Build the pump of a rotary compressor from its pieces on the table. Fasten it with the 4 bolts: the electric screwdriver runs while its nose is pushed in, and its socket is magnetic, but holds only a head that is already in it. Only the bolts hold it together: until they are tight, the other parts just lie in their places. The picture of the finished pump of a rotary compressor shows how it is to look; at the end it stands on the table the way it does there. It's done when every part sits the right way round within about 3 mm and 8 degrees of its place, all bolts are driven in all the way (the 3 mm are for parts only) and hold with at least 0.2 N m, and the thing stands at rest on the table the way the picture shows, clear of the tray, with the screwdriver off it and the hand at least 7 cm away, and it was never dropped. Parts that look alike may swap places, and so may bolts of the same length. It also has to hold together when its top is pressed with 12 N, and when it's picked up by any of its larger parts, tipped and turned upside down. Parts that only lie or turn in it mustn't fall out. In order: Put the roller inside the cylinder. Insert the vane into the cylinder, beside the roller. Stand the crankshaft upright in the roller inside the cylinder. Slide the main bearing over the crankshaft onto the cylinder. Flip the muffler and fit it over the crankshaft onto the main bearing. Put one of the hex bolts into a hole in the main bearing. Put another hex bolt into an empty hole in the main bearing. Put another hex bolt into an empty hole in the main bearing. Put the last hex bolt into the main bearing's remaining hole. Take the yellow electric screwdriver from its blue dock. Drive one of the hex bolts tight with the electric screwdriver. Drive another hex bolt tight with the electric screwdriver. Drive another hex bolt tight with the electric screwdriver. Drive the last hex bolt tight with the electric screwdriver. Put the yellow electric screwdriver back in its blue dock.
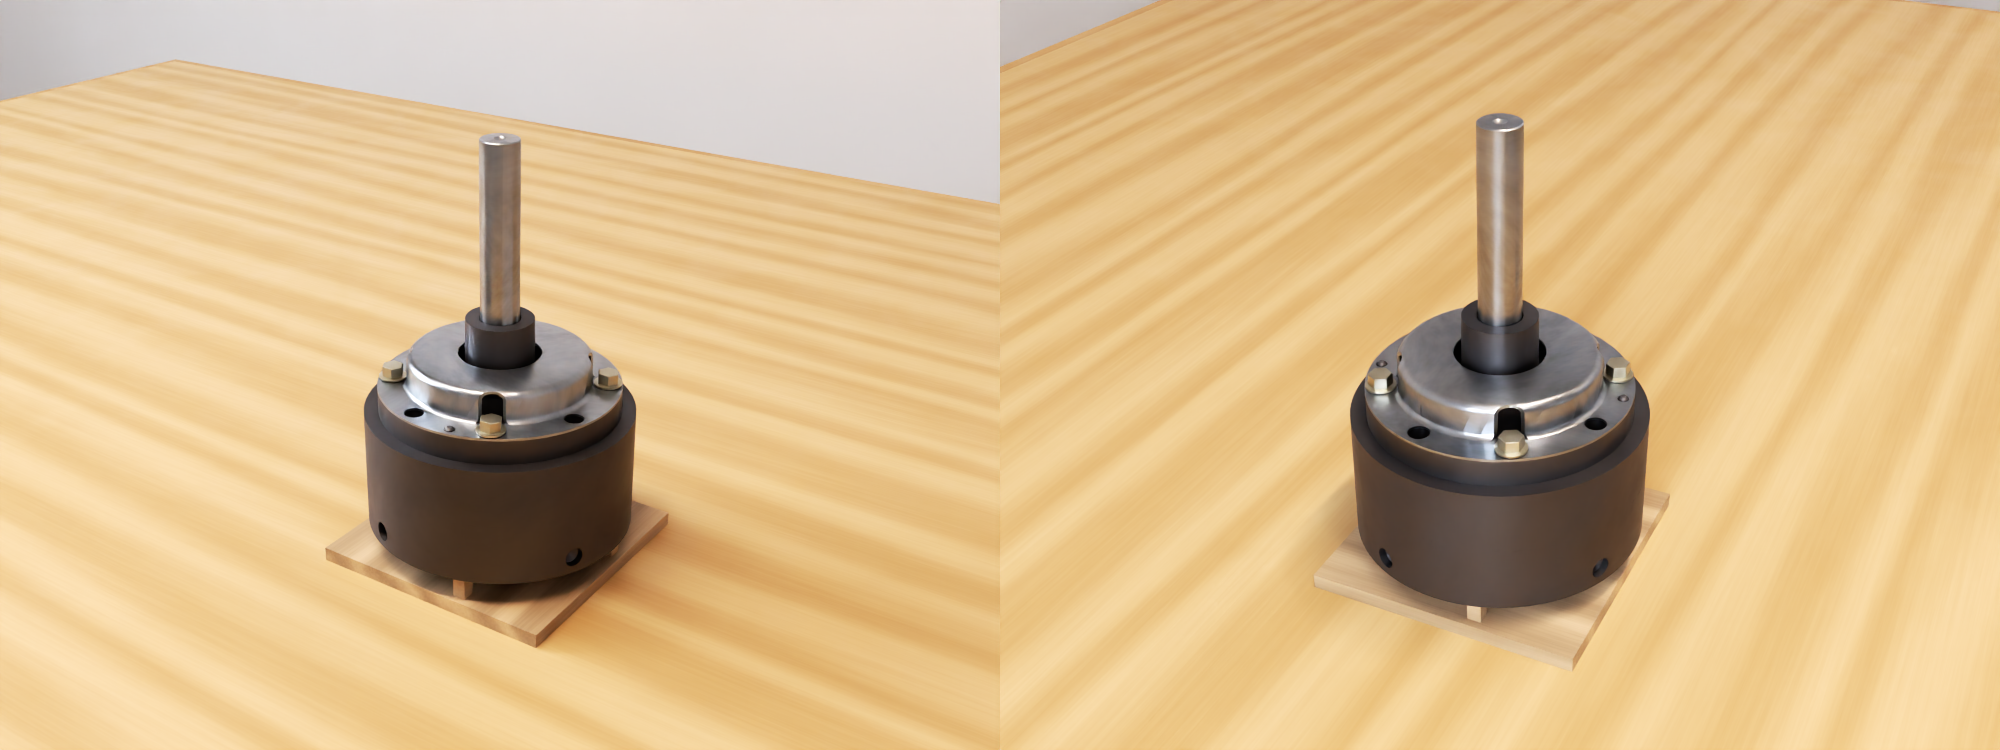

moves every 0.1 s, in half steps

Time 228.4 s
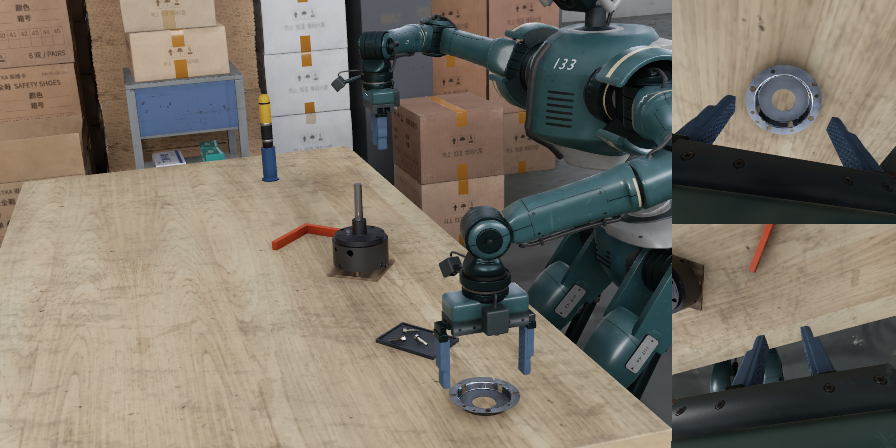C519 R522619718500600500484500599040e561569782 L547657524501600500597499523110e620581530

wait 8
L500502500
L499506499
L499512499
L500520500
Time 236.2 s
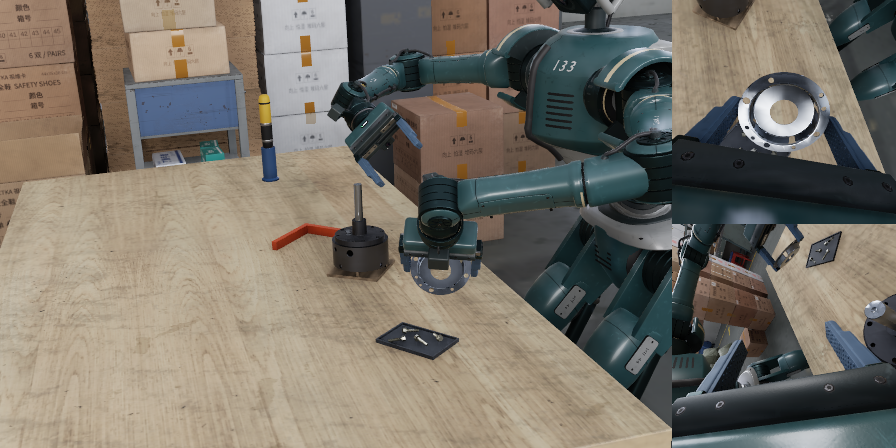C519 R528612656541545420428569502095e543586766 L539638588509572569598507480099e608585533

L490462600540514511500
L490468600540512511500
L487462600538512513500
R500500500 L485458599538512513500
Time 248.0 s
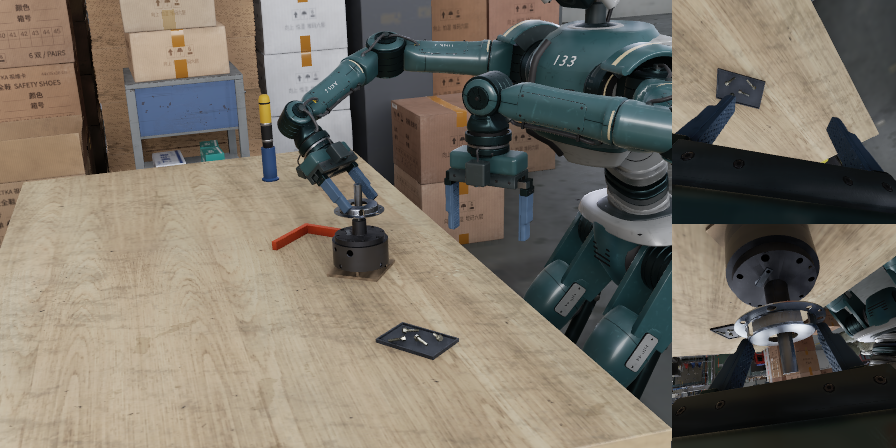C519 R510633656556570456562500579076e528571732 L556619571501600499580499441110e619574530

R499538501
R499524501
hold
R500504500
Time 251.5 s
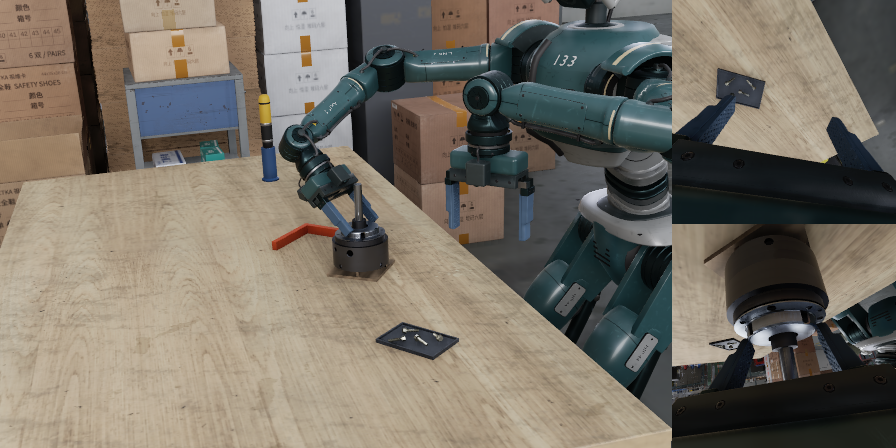C519 R510644657557570456562500579076e528578730 L556619571501600499580499441110e619573530

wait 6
R500502500
hold
R500502500500498500500
hold
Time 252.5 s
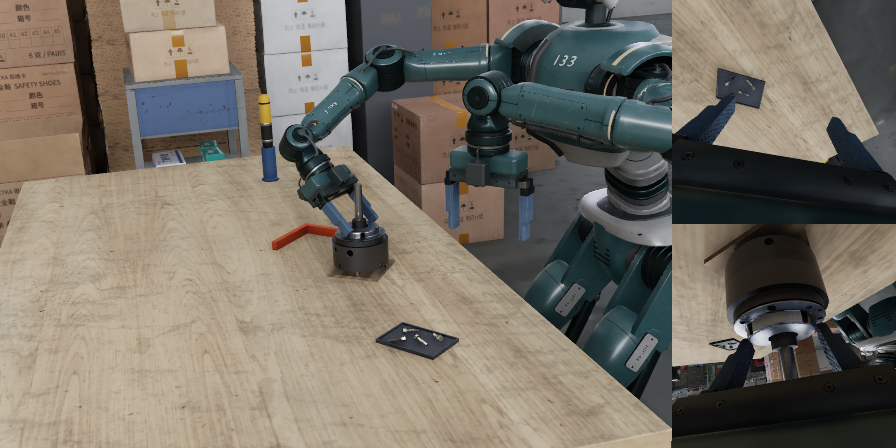C519 R510644657557570456562500579076e528578730 L556619571501600499580499441110e619573530

R500504500
R500504500501502501500
R500504500501506501500
R500502500
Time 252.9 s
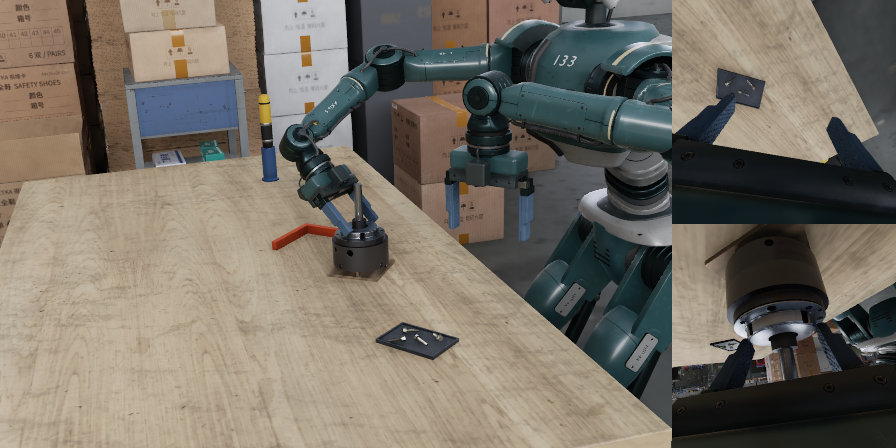C519 R509644657556570456563500578076e528577731 L556619571501600499580499441110e619574530

hold
R500500500500498500500
hold
hold
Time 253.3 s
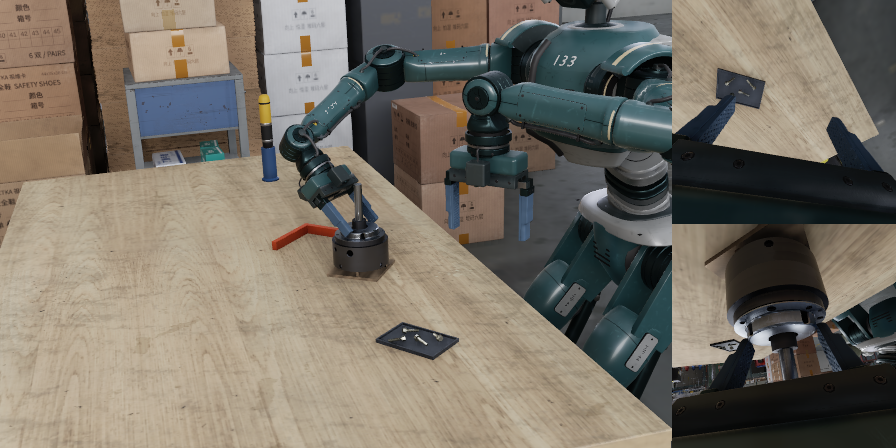C519 R509644657556570456562499578076e528578731 L556619571501600500580499441110e619574530

hold
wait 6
R501500499500500500514
R501500499500500500513
R500500500
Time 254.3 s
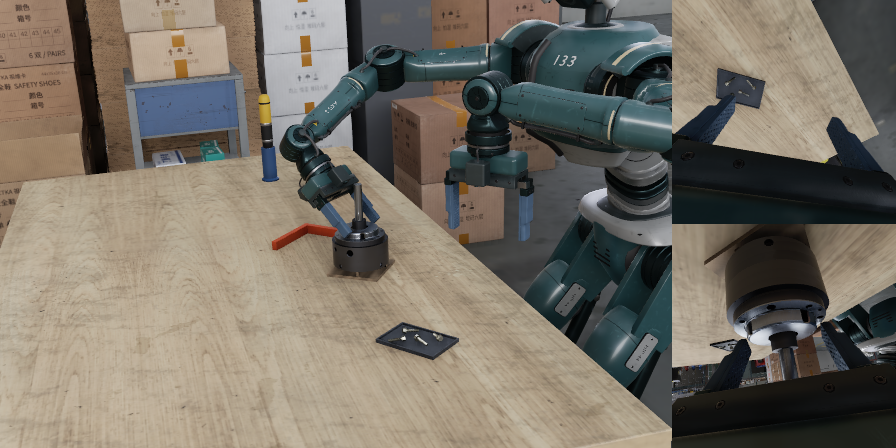C519 R510644657556570456562500578089e528577731 L556619571501600499580499441110e619574530

hold
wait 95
L500502500
R496494504 L494508500500492500500
R491486508 L489518500500484500482
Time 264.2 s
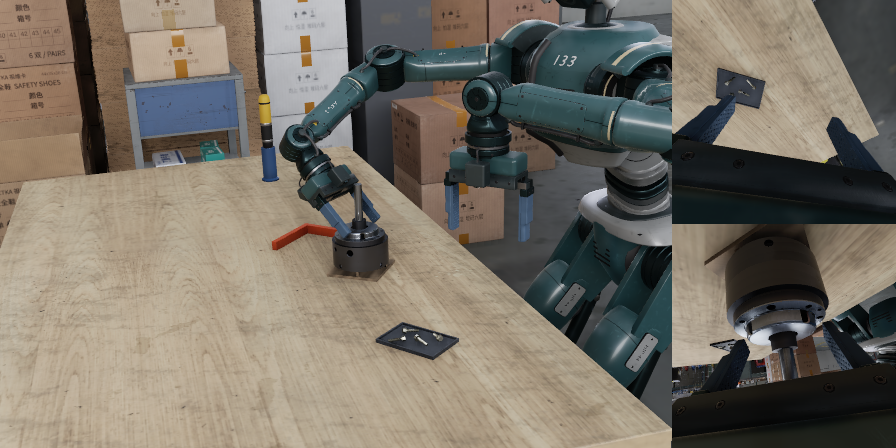C519 R509644657556570456562499578089e528577731 L556620571501600500582499442110e618574530

R482474515 L477536500500470500500
R476464521 L466552503500456500468
R476456532503500503500 L456566501500444500500
R484454547507500507500 L452576500500438500468
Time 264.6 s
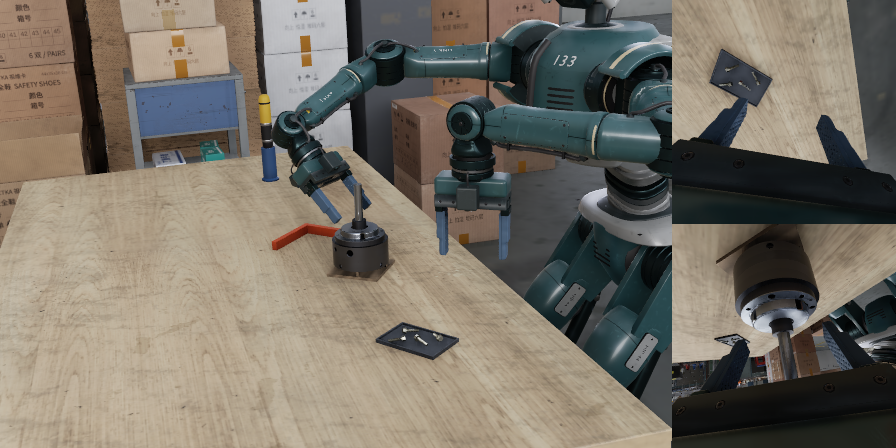C519 R505636662555571456562500578089e528574733 L549630571502600500595498469079e613576531

R501460561511500514500 L451578498499434501500
R515466572515500521500 L449578500499434501468
R528472585521500527500 L450576501500434503500
R536478596525500531500 L452574500500434503468e459522518
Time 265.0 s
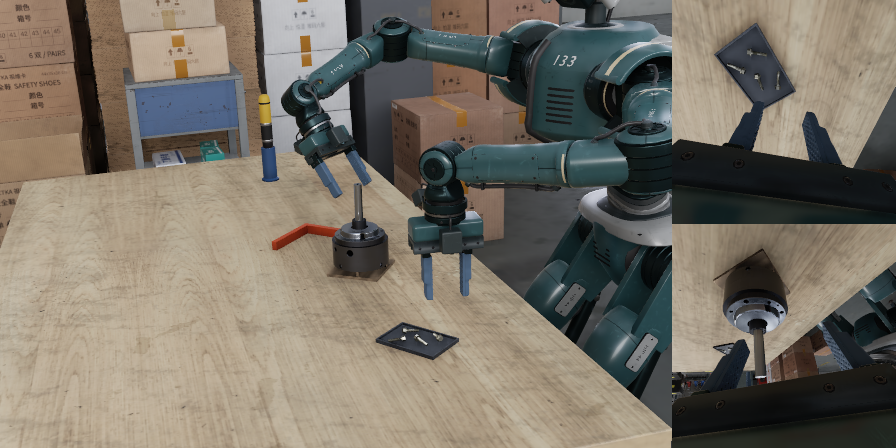C519 R507629677544583465563500578089e534563748 L538647571502600501598498518043e603582534

R542478599527500533500 L456566498500440500500
R541478598528498531500e565468582 L462554498500450500500
R542476599528498531500e568496585 L476540498500464503500e480518511
R542472599528500531500 L486524497500478503500
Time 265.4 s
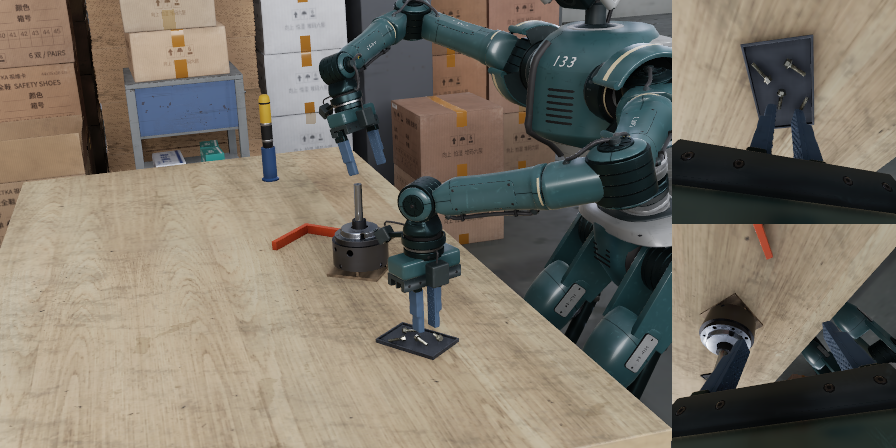C519 R516624698522596483562500578089e548556767 L531660571502600502585498553020e596587538

R535474595525500531500 L493508499500488503500
R528484582523500526500 L497504500500496500500
R518490558517500517500e541524538
R510494535510500510500
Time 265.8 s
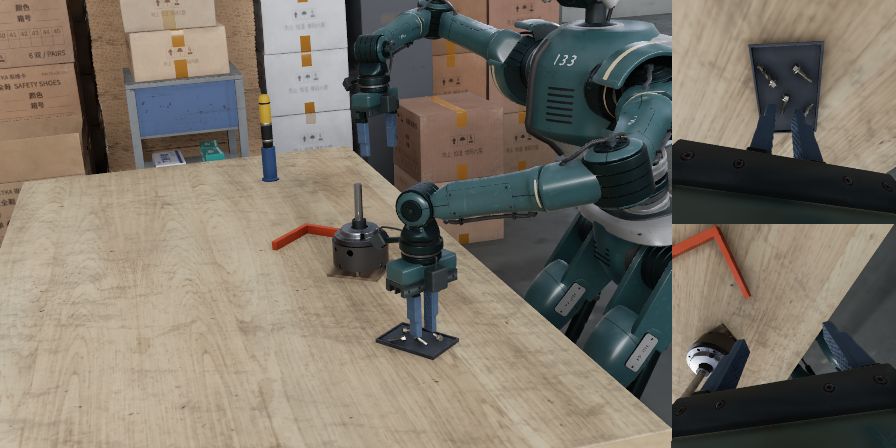C519 R522620715502600497562501578089e561558780 L530661571501600502582498557020e596587538

R503496517506500503500
hold
hold
hold
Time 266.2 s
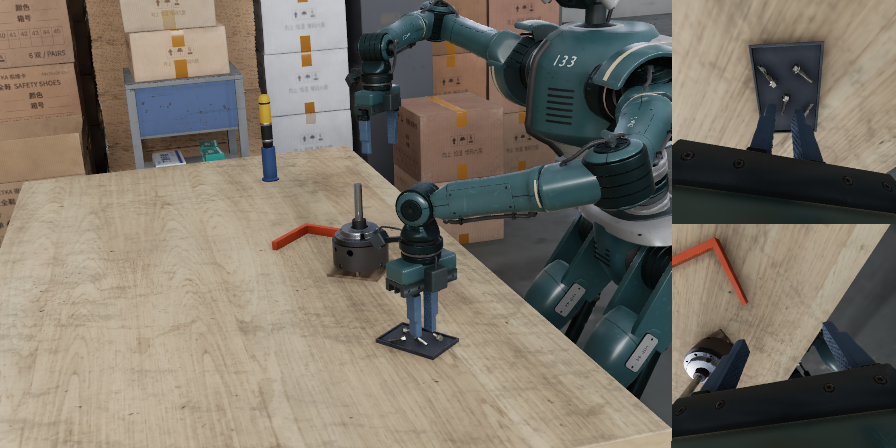C519 R522619717501600500562500578089e562559781 L530661571501600502582498557020e596588538

hold
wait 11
L500500500500500500503
L500502500
L499506499500500500492
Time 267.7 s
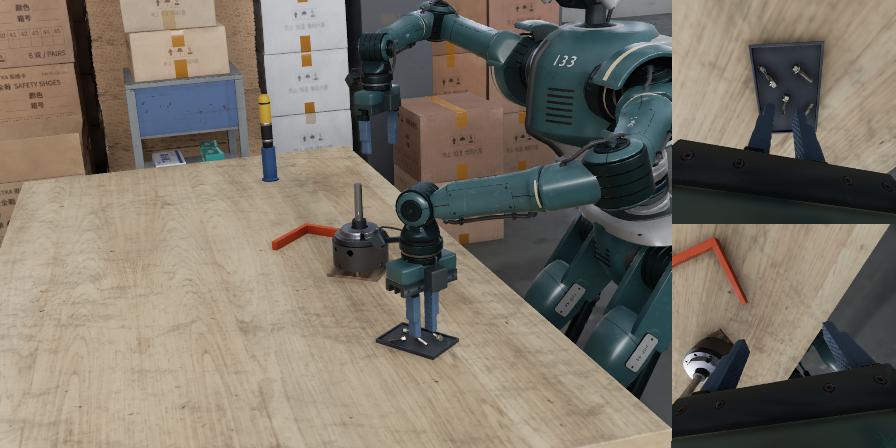C519 R522619717501600500562500578089e562559781 L530661571501600502582498557022e596588538

L499510499
L500512500500500500494
L501512501
L503512500
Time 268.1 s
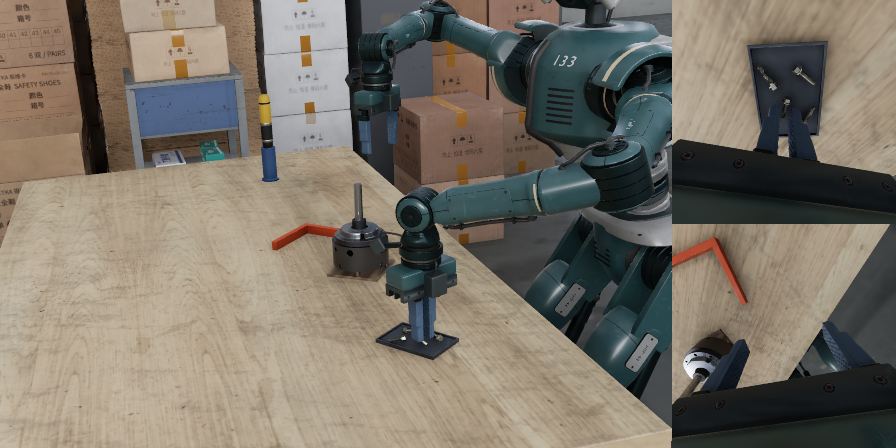C519 R522619717501600500562500578089e562559781 L530663571501600502582498557012e595588538

L503512500
L501510501
L499508501
L500508500
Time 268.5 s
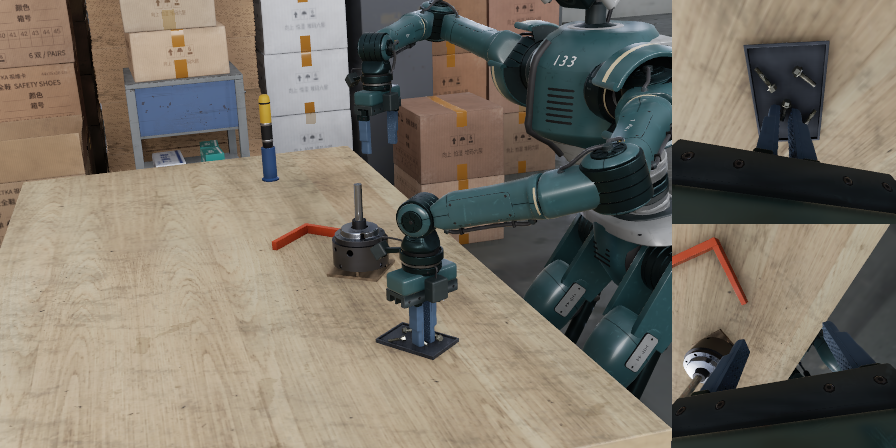C519 R522619717501600500562500578089e562559781 L530665571501600502582498557012e595589539

L500508500
L500506500
L500500500
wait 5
L500500500500500500488
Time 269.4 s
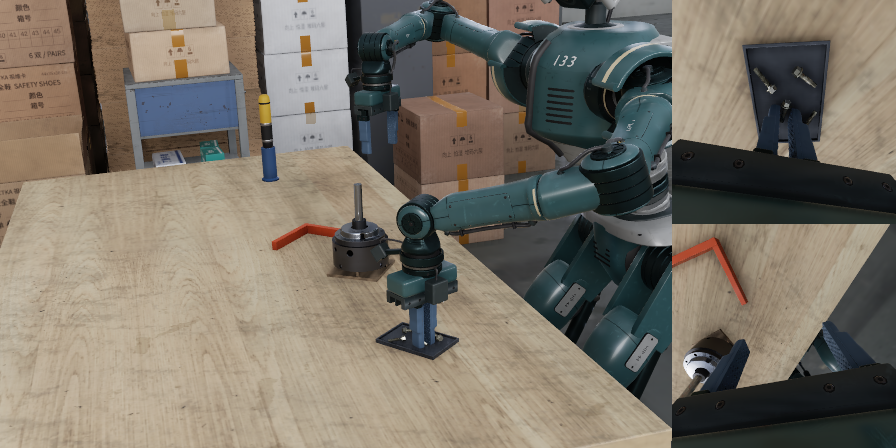C519 R522619717501600500562500578089e562559781 L530666571501600502582498557012e595590539

hold
hold
hold
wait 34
R499498493497502500500 L500498500
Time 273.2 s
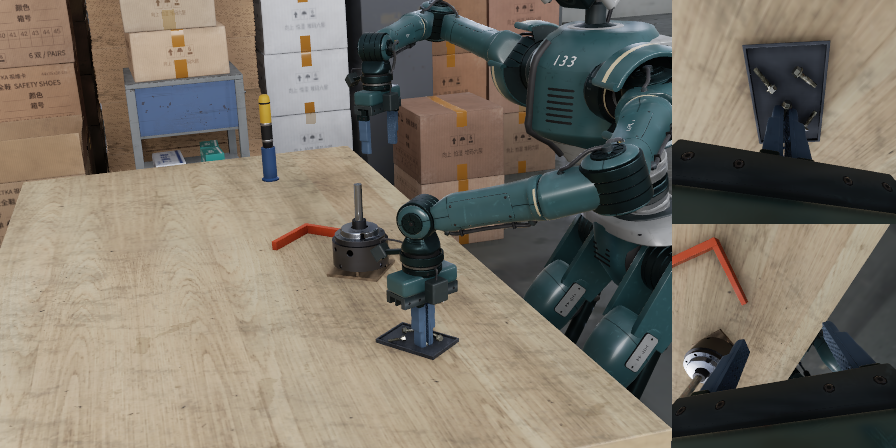C519 R522619717501600500562500578089e562559781 L530666571501600502582498557004e595590539

R499494482496502499491 L500494500
R499488462490504499500 L500488500
R497480441484508499487 L499484499
R495476421480512497500 L497478508503502500500
